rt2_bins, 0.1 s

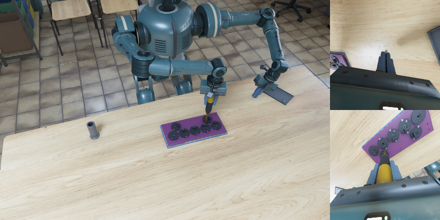R 415 89 176, 0 0 -100, -42 -91 0, 30. L 344 414 48, -4 -33 -94, 34 88 -33, 2. Base. Camera 1074 -352 1031, -61 20 -77, 31 95 1

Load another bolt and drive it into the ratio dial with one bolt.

0 128 128 128 128 128 128 255 131 122 129 126 136 154 255 128 128 128
